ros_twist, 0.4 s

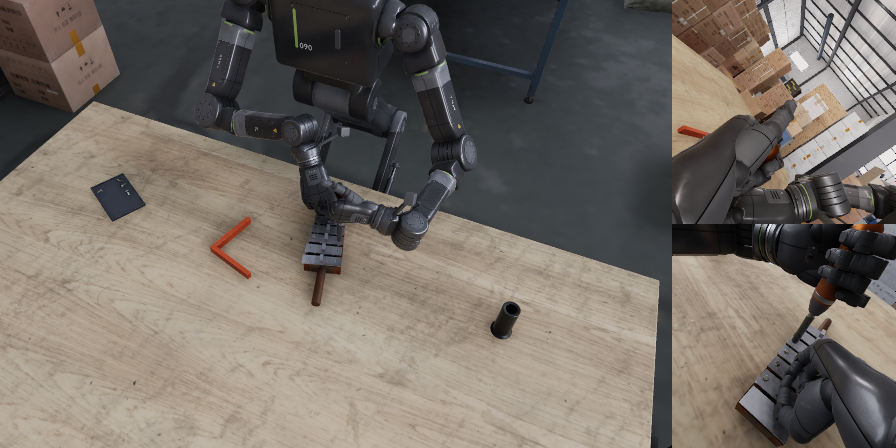R 342 151 47, -13 22 -97, 85 52 1, 0, tips 18 39 105, 19 50 107, 7 44 65, -10 42 57, -21 41 52. L 389 161 211, -56 -81 18, -83 55 -11, 0, tips 68 -94 79, 22 -32 69, 5 -30 61, -11 -28 58, -29 -50 72. Base. Camera 1167 517 1083, -58 -25 -77, -40 91 1

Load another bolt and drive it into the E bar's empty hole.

right_twist: {linear: {x: 0.000, y: 0.000, z: 0.000}, angular: {x: 0.00, y: 0.00, z: 0.00}}
right_gripper: {position: 0.000}
right_thumb: {thumb_x: 0.000, thumb_y: 0.000, thumb_z: 0.000}
right_index: {index_x: 0.000, index_y: 0.000, index_z: 0.000}
right_middle: {middle_x: 0.000, middle_y: 0.000, middle_z: 0.000}
right_ring: {ring_x: 0.000, ring_y: 0.000, ring_z: 0.000}
right_little: {little_x: 0.000, little_y: 0.000, little_z: 0.000}
left_twist: {linear: {x: -0.001, y: -0.001, z: -0.004}, angular: {x: 0.00, y: 0.00, z: 0.00}}
left_gripper: {position: 0.000}
left_thumb: {thumb_x: 0.000, thumb_y: 0.000, thumb_z: 0.000}
left_index: {index_x: 0.000, index_y: 0.000, index_z: 0.000}
left_middle: {middle_x: 0.000, middle_y: 0.000, middle_z: 0.000}
left_ring: {ring_x: 0.000, ring_y: 0.000, ring_z: 0.000}
left_little: {little_x: 0.000, little_y: 0.000, little_z: 0.000}
cmd_vel: {linear: {x: 0.000, y: 0.000}, angular: {z: 0.000}}
